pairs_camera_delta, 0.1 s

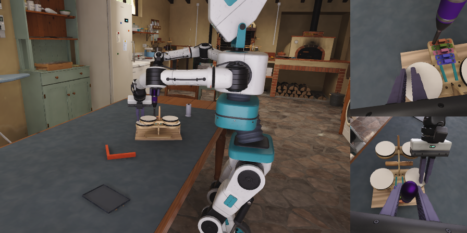R -124 -138 1541, -8 93 -35, -100 -6 7, 35. L -205 11 1497, -8 68 73, 99 1 11, 13. Base. Camera 1311, 4 -96 -29

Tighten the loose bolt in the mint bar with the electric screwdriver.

R: position x=-1 y=-8 z=-2 rotation rx=+0.0 ry=+0.1 rz=+0.0 grip=-10 | L: position x=+1 y=+5 z=+1 rotation rx=-0.3 ry=+0.2 rz=-0.3 grip=+1 | base forward=+0 left=+0 turn_left=+0.0
